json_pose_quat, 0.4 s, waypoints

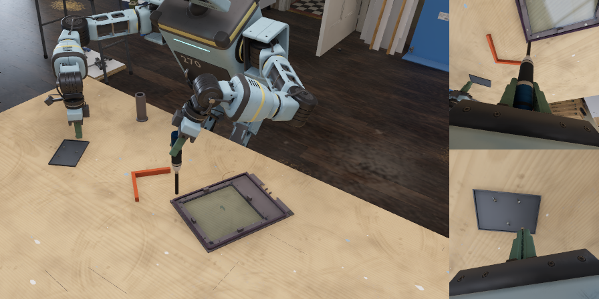R 585 -182 57, 2 -2 -100, -65 -76 0, 2. L 599 288 223, 28 -35 -89, 77 64 -1, 30. Base. Camera 1368 994 989, -66 -46 -59, -59 81 4
{"right": {"position": [0.585, -0.182, 0.057], "rotation": [0.005, 0.937, -0.348, 0.012], "gripper": 0.002}, "left": {"position": [0.599, 0.288, 0.223], "rotation": [0.206, 0.411, 0.882, -0.103], "gripper": 0.030}, "base": [0.000, 0.000, 0.000]}

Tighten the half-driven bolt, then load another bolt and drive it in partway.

{"right": {"position": [0.568, -0.178, 0.062], "rotation": [0.021, 0.773, -0.634, 0.026], "gripper": 0.000}, "left": {"position": [0.575, 0.242, 0.236], "rotation": [0.219, 0.402, 0.880, -0.127], "gripper": 0.000}}
